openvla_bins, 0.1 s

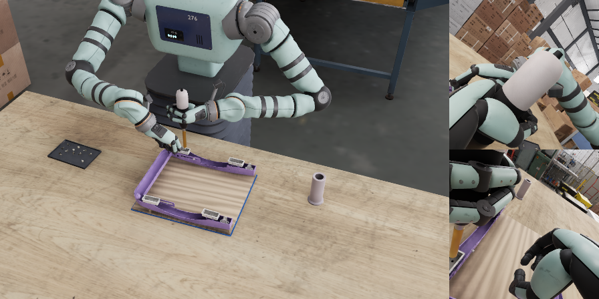R -162 5 1568, 10 62 78, 87 33 -37, 2, tips 15 29 91, 15 50 92, 5 36 62. L -171 -124 1588, -93 -26 26, 37 -63 69, 0, tips 13 -32 102, 17 -37 103, 3 -36 101. Base. Camera 1132, 1 -77 -64

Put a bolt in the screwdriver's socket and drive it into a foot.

128 128 128 128 128 128 5 128 128 128 128 128 128 128 128 128 128 129 128 128 128 128 0 128 128 128 128 128 128 128 128 128 128 128 128
